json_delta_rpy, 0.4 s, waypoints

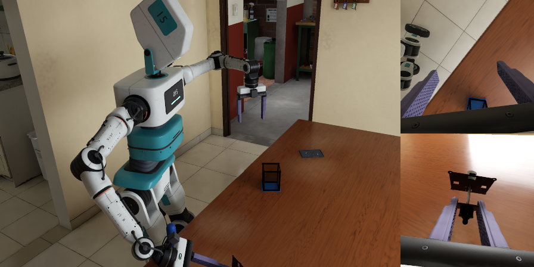R 498 -565 850, 86 27 -44, 17 -95 -26, 35. L 410 318 1000, 0 0 -100, 86 50 0, 109. Base. Camera 730 -1374 1700, -30 86 -41, 95 31 -5

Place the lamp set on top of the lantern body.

{"right": {"position": {"x": 37.6, "y": 132.9, "z": 49.4}, "rotation": {"roll": 22.9, "pitch": 9.9, "yaw": 11.8}, "grip": 0.20}, "left": {"position": {"x": 0.1, "y": 0.1, "z": 0.0}}, "base": {"forward": 0.0, "left": 0.1, "turn_left": 0.0}}
